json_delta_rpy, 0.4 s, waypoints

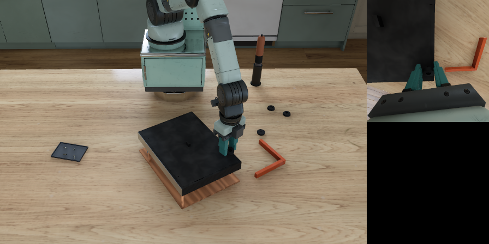R 504 190 119, 0 0 -100, -64 77 0, 31. Camera 1460 63 1033, -77 -1 -64, -1 100 -1

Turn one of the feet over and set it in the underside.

{"arm": {"position": {"x": -1.4, "y": -1.5, "z": -9.8}, "grip": 0.30}}
